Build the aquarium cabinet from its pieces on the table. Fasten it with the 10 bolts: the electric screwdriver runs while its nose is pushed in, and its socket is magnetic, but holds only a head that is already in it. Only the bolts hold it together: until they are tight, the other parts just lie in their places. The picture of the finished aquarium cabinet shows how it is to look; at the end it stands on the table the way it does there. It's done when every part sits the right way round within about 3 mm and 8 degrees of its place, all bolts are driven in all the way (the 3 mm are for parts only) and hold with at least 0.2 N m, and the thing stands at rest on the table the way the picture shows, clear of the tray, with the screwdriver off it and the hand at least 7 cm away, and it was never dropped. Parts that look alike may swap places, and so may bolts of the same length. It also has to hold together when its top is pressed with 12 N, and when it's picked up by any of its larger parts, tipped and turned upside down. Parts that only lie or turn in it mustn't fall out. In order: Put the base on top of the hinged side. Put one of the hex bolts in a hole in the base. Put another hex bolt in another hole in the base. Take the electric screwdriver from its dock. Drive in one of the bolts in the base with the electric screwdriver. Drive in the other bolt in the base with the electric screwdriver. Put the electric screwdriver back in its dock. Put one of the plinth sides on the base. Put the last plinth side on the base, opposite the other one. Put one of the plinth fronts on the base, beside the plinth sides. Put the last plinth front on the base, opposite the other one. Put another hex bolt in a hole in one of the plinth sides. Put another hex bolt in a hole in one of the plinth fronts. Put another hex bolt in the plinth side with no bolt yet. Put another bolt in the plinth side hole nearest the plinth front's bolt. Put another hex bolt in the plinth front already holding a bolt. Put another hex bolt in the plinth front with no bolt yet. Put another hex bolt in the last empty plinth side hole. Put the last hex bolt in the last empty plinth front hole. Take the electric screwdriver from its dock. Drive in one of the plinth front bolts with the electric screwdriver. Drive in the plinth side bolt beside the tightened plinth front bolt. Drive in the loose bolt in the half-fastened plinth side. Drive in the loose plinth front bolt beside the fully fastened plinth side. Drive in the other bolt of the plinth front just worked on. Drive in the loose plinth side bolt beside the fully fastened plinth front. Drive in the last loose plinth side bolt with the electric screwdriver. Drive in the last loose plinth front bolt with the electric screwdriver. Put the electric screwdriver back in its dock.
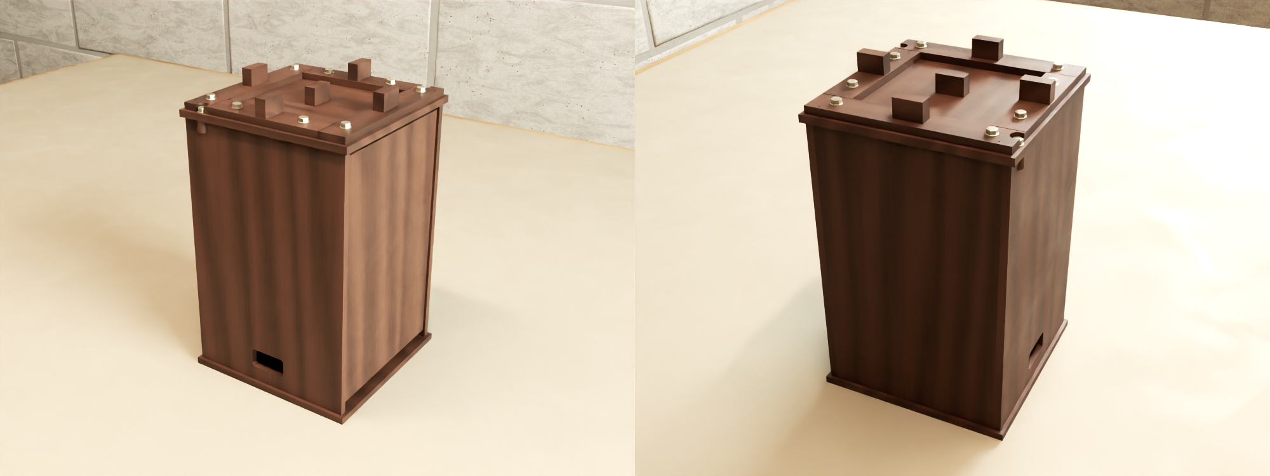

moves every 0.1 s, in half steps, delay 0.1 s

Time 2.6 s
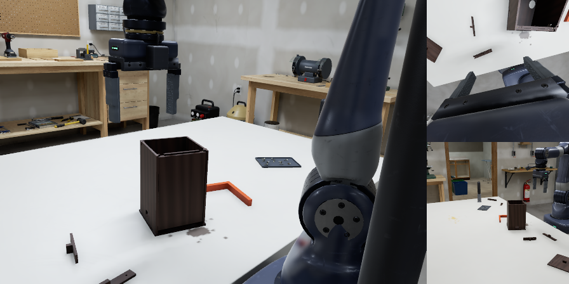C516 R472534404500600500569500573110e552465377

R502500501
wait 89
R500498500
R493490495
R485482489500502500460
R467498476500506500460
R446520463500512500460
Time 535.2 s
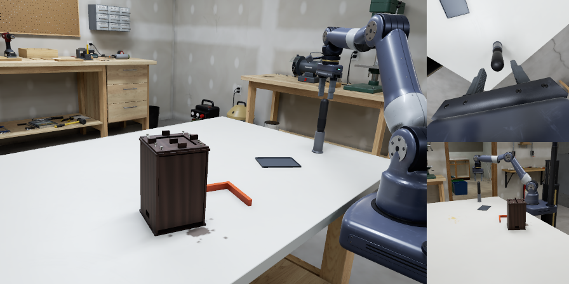C516 R615551600500600500473500596056e625487517

R499558497
R501558498
R501552498
R501546498
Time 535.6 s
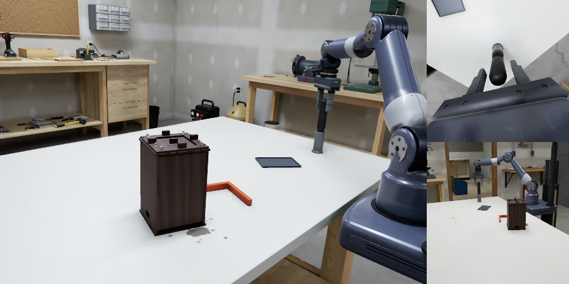C516 R615563600500600500473500596056e625488518

R501536498
R501524498
R501518498500500500460
R500508500500500500460
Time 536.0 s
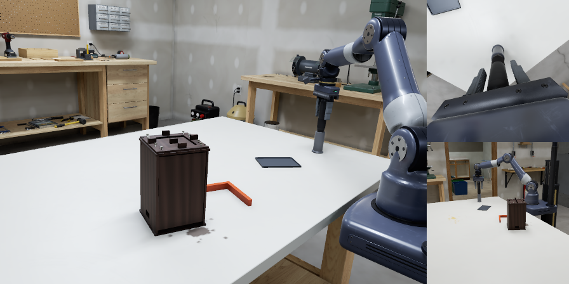C516 R615571600500600500473500596056e625489519

R501502498500500500460
R501498498500500500460
R501498498500500500463
hold
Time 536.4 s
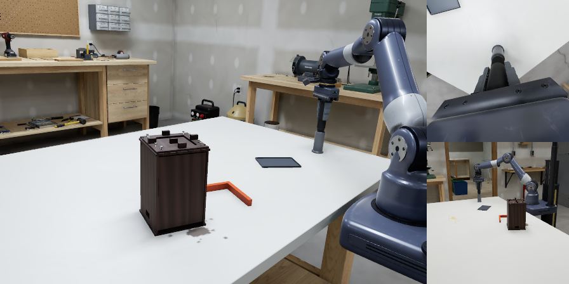C516 R615572600500600499473501596033e625489519

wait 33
R501488498
R503472499
R503446499
R503422499
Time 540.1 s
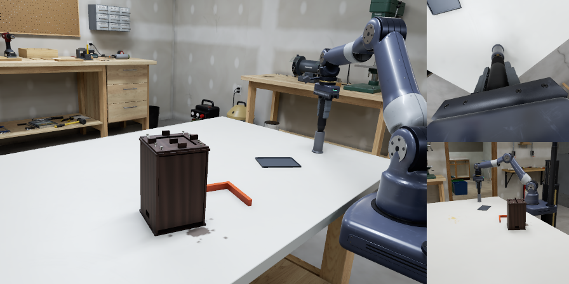C516 R615568600500600500473501596033e625489519

R501410498
R501408498
R501420498
R499442497
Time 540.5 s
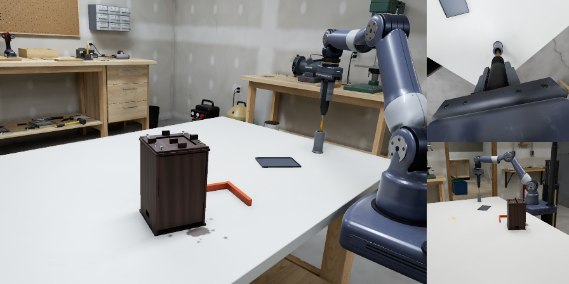C516 R615550600500600500473500596033e625487516

R499458497
R499470497
R501480498
hold
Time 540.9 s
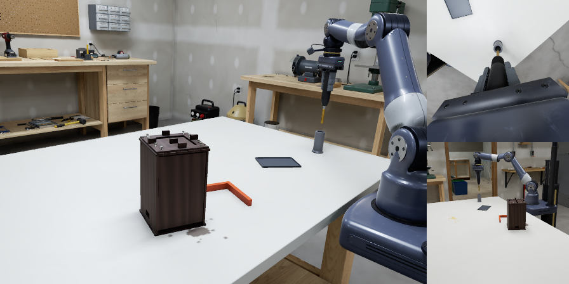C516 R615542600500600500473500596033e625487516

hold
hold
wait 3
B500505500
B500513500
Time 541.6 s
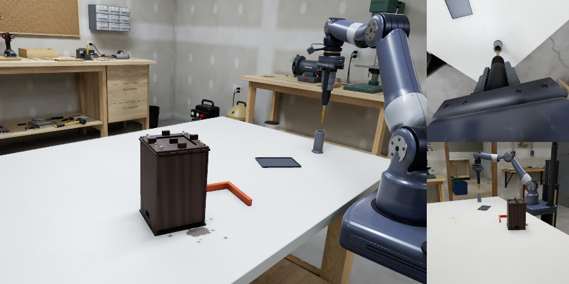C516 R615541600500600500473501596033e625487516

B500522500
B500531500
B500540500
B501547500
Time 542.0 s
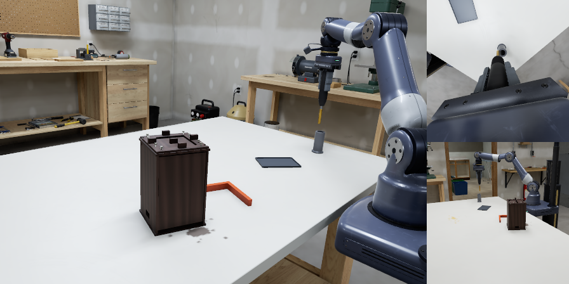C516 R609542594500600499473501596033e619487510

R500496496 B501554500
B500558500
B500564500
B500567500
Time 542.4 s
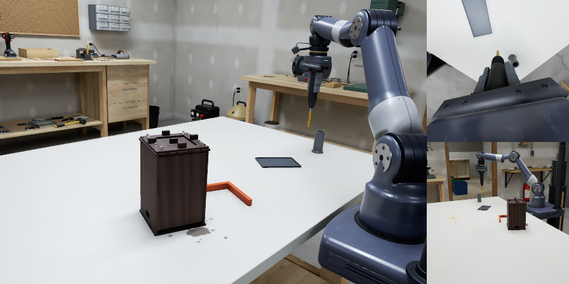C516 R594542577500600499473501596033e604486493

B501568500
B501569500
B500569500
B500569500
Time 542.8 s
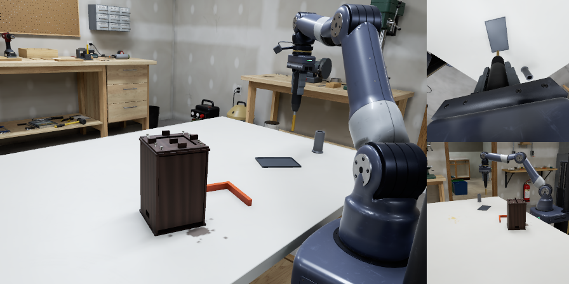C516 R573541556500600500473500596033e583486472

B500565500
B500562500
B500556500
B501549500
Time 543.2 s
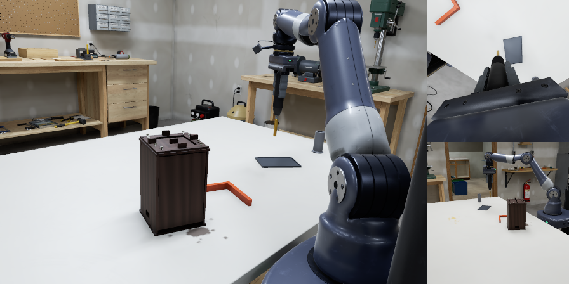C516 R554541534500600500473500596033e564486451

B501543500
B500536500
B500526500
B500517500
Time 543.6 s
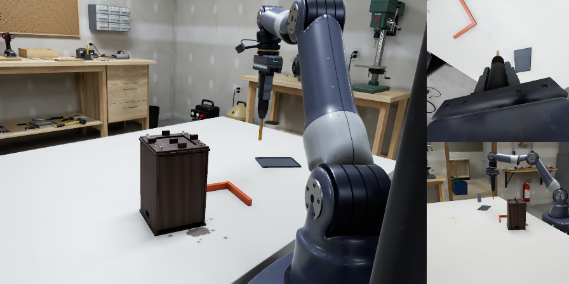C516 R541541520501600500473500596033e551486437

hold
hold
hold
hold
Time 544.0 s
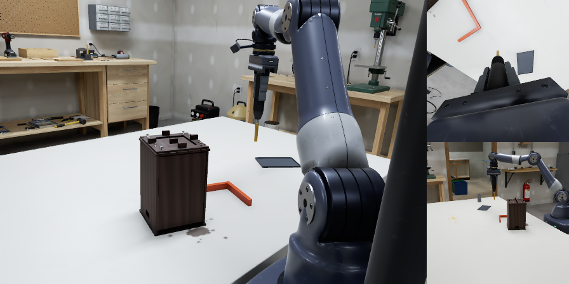C516 R538541517500600500473500596033e548486434

hold
hold
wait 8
R491488490
R481476478
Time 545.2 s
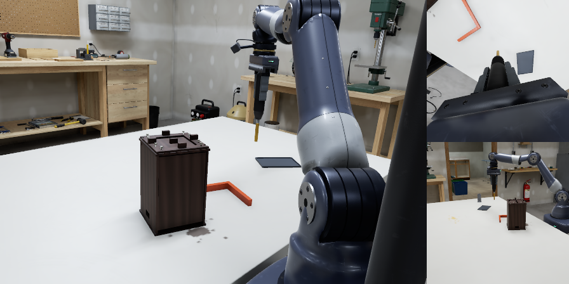C516 R538541517500600500473501596033e548486434

R466460463
R453452453
R443444442
R441444436
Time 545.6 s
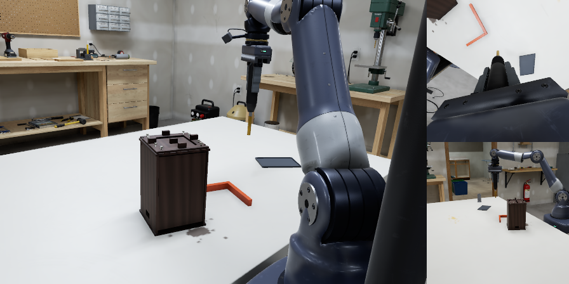C516 R530533509500600500473500596033e546482428

R439444431
R437446430
R437452430
R433458429
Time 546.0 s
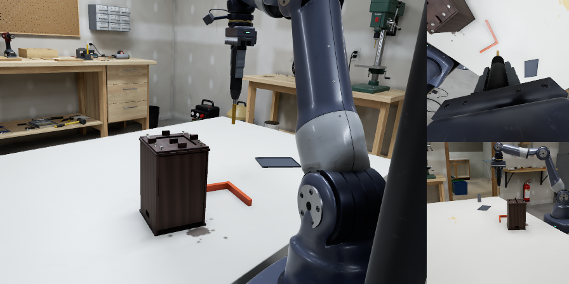C516 R516522495501600500473500596033e542476417

R431462423
R428466420
R432474422
R431484423
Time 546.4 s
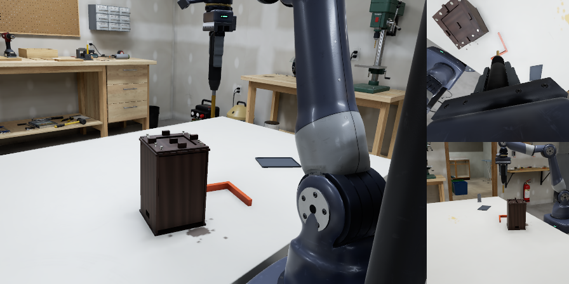C516 R501515479501600500473500596033e539472406

R436492432
R444498444
R459506460
R475510473
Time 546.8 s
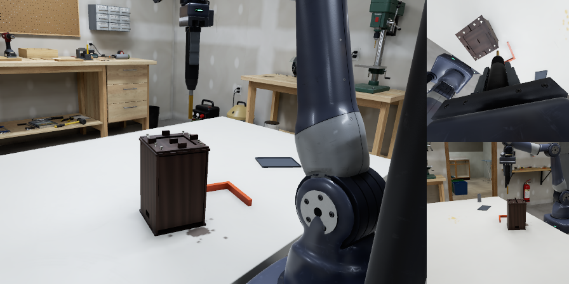C516 R487514465501600500473500596033e538470399

R490508489
R497502497
hold
hold
hold
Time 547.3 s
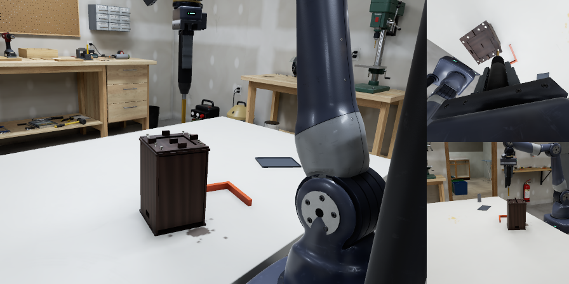C516 R485516463500600500473500596033e537470398

hold
R503496499
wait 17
R503500499
R503506499
R502510501502500501500
R500512500
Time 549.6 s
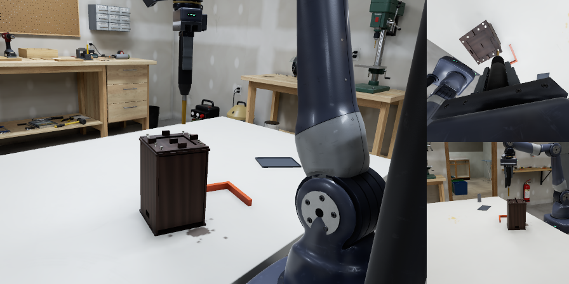C516 R485517463500600500473500596033e537470398

R501512498
R503512499
R503510499
hold
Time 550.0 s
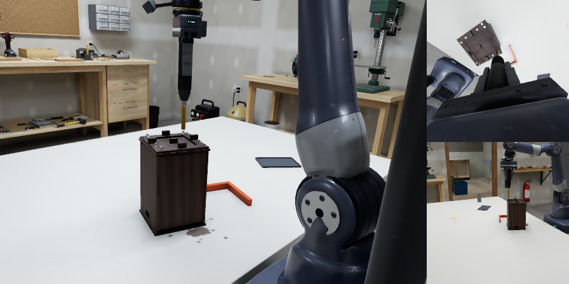C516 R485521463500600501473500596033e538470397

R501500498
R500500500
R502502501
R503502499
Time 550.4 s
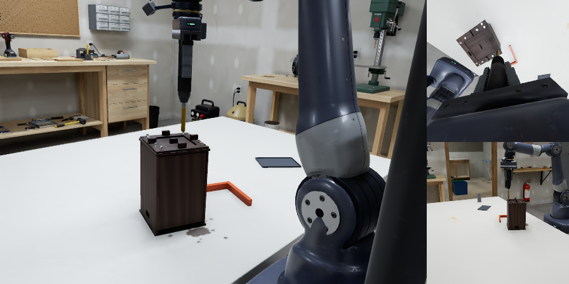C516 R484521463500600501473500596033e538470397

R503502499
R501502498
R500504500
R500506500
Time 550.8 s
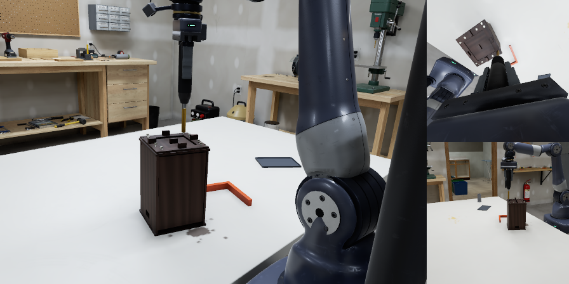C516 R485522463500600501473499596033e538469397

R500508500
R500508500
R500508500
R500510500
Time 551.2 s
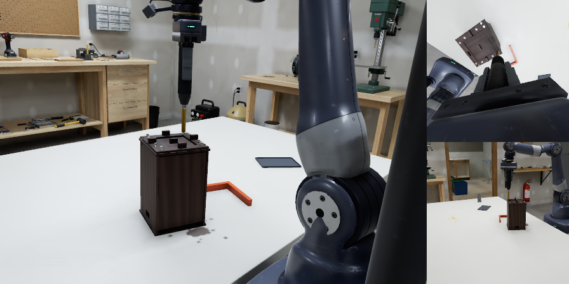C516 R485523463500600501473499596033e538470397

hold
R500508500
R500508500
hold
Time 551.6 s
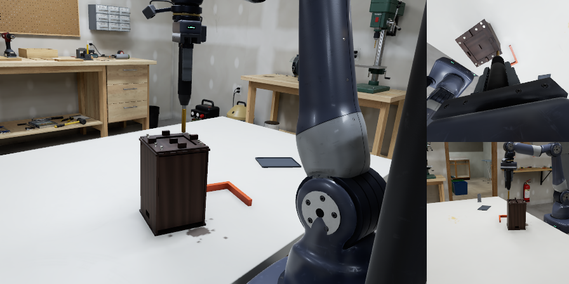C516 R485523463500600501473499596033e538470397

R500510500
hold
hold
hold
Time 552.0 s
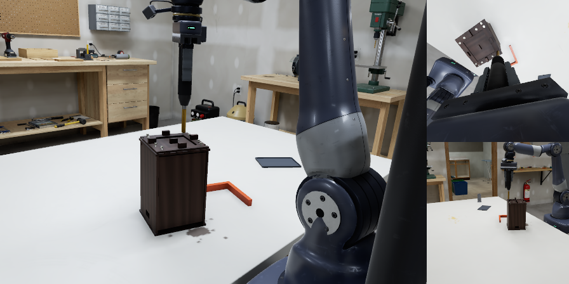C516 R485523462500600501473499596033e538469397

hold
hold
hold
hold
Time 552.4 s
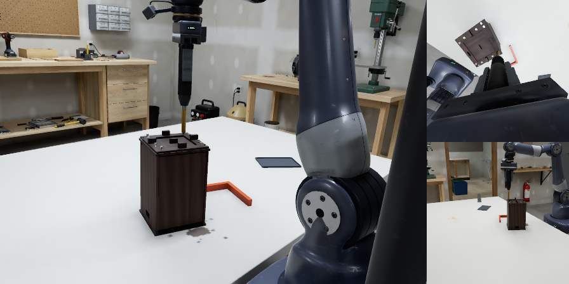C516 R485523463500600501473499596033e538470397

hold
R500514500
R500518500
R500524500
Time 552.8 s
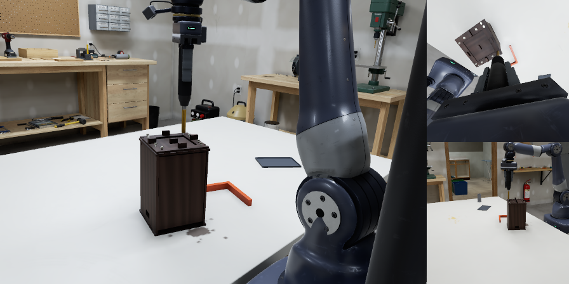C516 R485523462500600501473499596033e538469397

R500526500
R499528502
R499530502
hold
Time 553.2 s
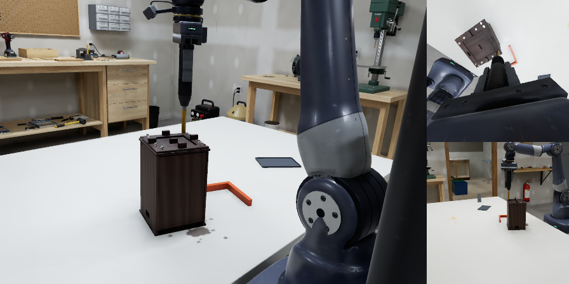C516 R485524462500600502473498596033e538469396

hold
hold
hold
R499530502
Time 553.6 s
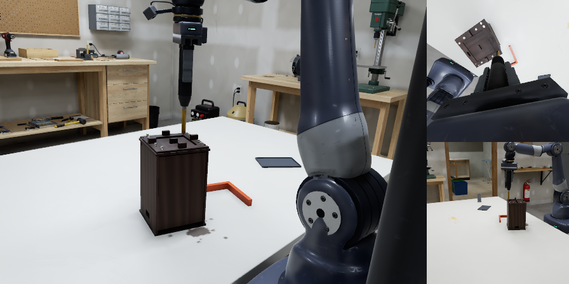C516 R485524462500600502473498596033e538469396

hold
hold
hold
R499530502
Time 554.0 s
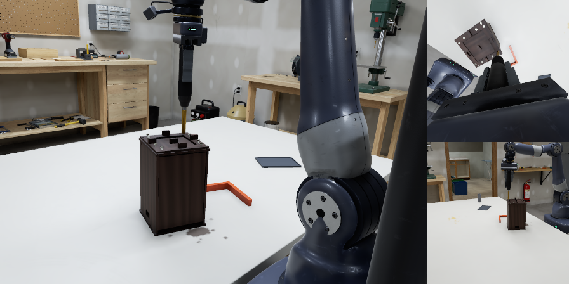C516 R485524462500600502473498596033e538469396

hold
hold
R499530502
hold
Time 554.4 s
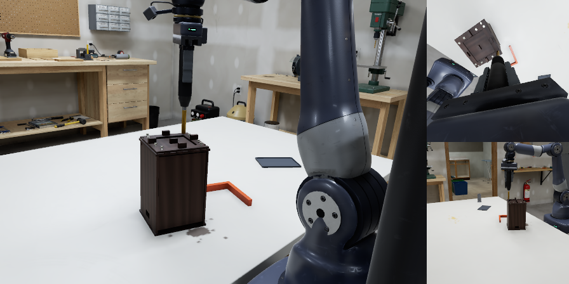C516 R485524462500600502473498596033e538469396

R499530502
hold
R499532502
hold
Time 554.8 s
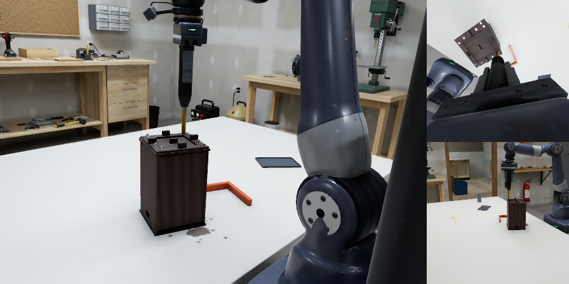C516 R485524462500600502473498596033e538469396

R499530502
hold
hold
R499530502
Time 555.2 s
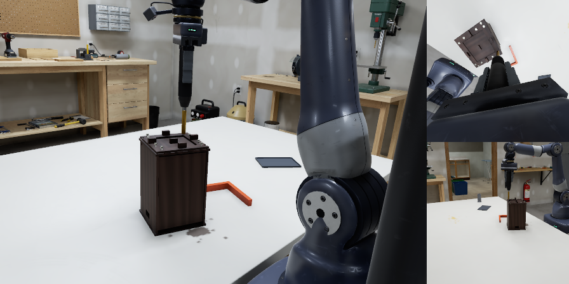C516 R485524462500600501473498596033e538469396

hold
hold
R499532502
hold
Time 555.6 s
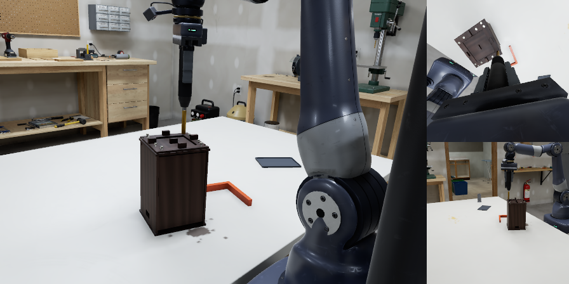C516 R485524462500600501473499596033e538469396

hold
hold
hold
hold
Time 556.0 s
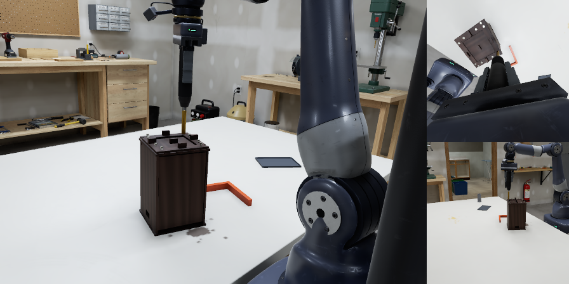C516 R485524462500600501473498596033e538469396

hold
hold
R499530502
R499516502498496499500
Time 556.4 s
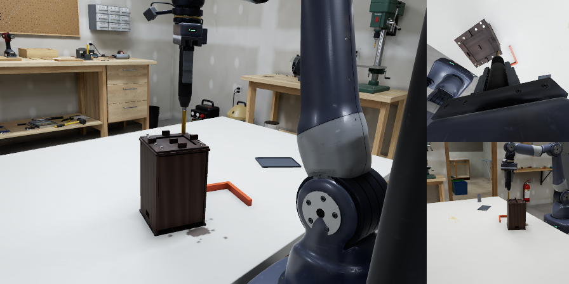C516 R485524462500600501473499596033e538469396

R499496502498492499500
R500468500500492500500
R500446500
R503448499
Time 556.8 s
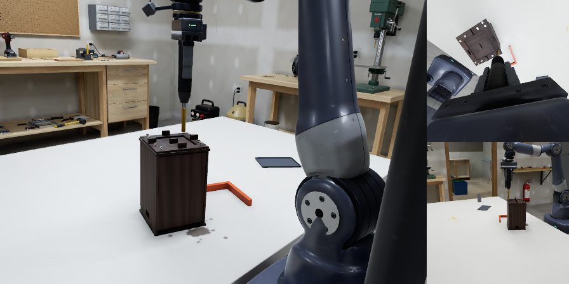C516 R485520463500600501469499595033e538470397

R503470497
R506484485498504499500
R511488474496508498500
R511498474498508499500
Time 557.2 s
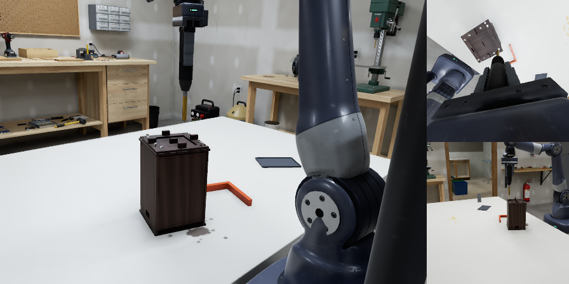C516 R485514461500600500471500596033e538469397

R507510484498504499500
R503510493
hold
R502498501
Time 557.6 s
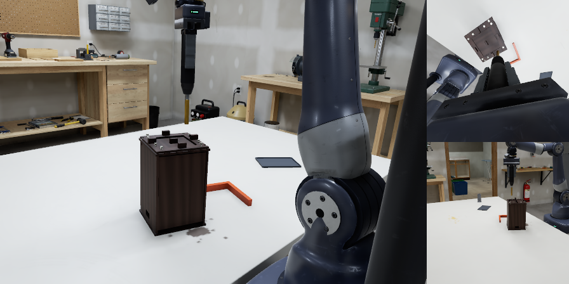C516 R487516458501600499473501596033e540469394

hold
hold
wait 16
R503502497
R508508497502500501500
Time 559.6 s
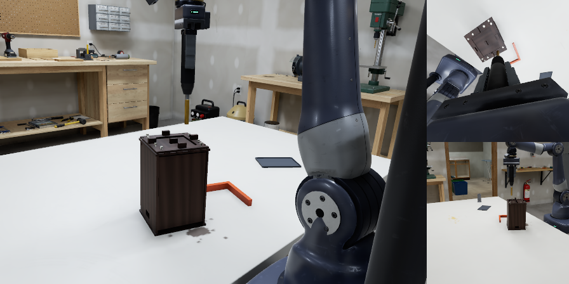C516 R487516458501600499473501596033e540469394

R510512498
R510514498502500501500
R510514498
R507512499
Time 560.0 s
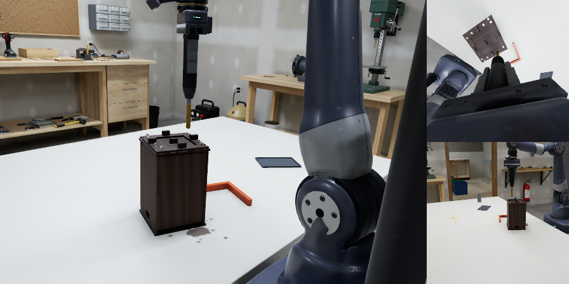C516 R488519457501600500473500596033e541468393

R504510500
R503506499
R503502499
R501500498
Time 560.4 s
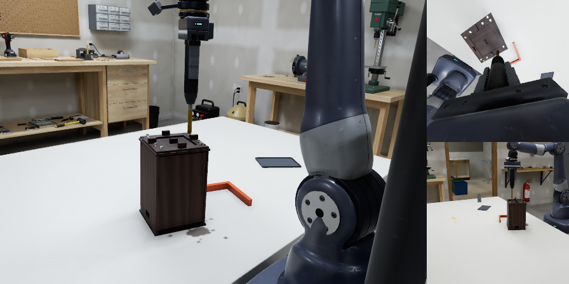C516 R489521457501600500473500596033e542468392

R500500500
R500502500
R502504501
R501504498
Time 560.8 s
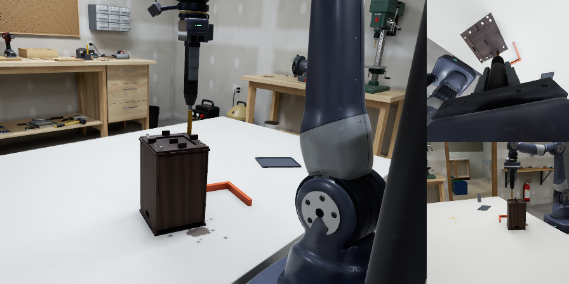C516 R489522457501600501473500596033e542468392

R501506498
R500508500
R500508500
R500510500
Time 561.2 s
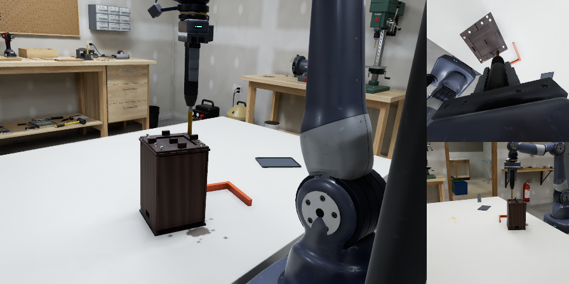C516 R489523457501600501473499596033e542468392

R501510498
R501510498
hold
R500510500
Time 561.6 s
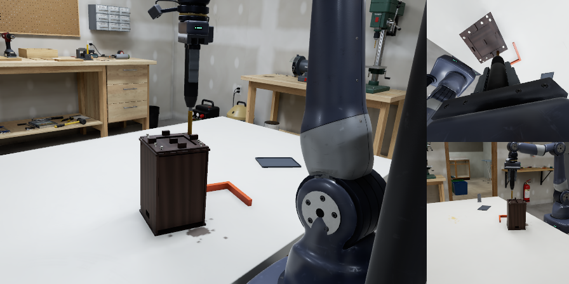C516 R489523457501600501473499596033e542468392

hold
hold
R500510500
hold
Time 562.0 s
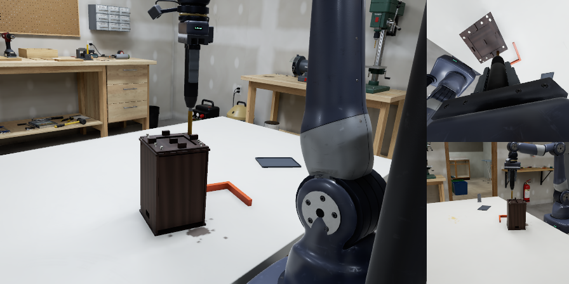C516 R489523457501600501473499596033e542468392

hold
R500510500
hold
hold
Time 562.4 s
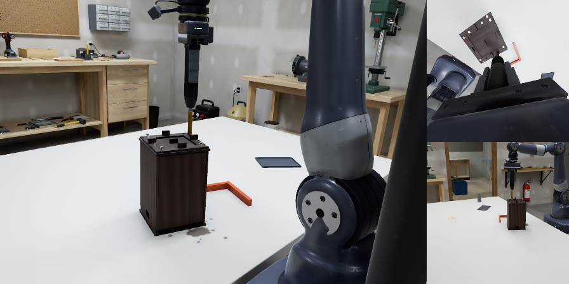C516 R489523457501600501473499596033e542468392

hold
hold
R500512500
R500516500
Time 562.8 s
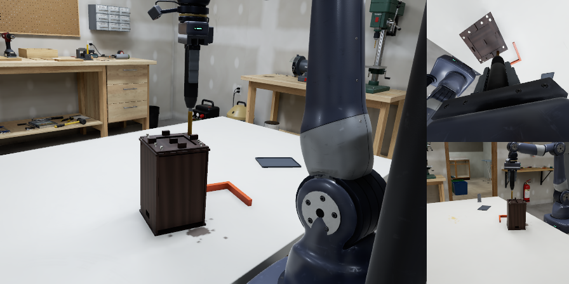C516 R489523457501600501473499596033e542468392

R500522500
R500526500
R500528500
hold
